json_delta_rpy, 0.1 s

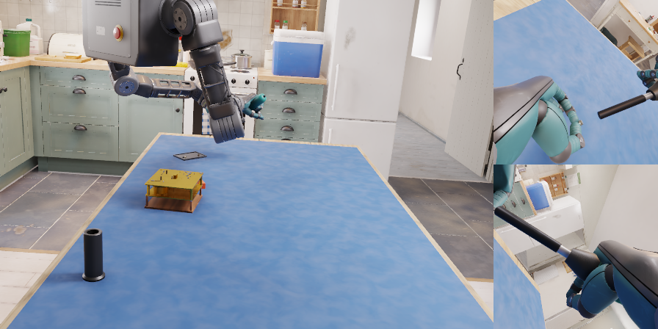R 571 -33 195, 76 -29 -58, 64 47 61, 0, tips 14 33 123, 19 38 121, 6 42 77, -10 38 74. L 517 123 123, -53 -73 -43, -82 33 47, 0, tips 18 -38 106, 20 -52 108, 6 -45 63, -10 -43 56. Base. Camera -886 -1397 567, 69 67 -28, 71 -70 6

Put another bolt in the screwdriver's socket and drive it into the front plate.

{"right": {"position": {"x": 0.4, "y": 3.8, "z": -2.4}}}
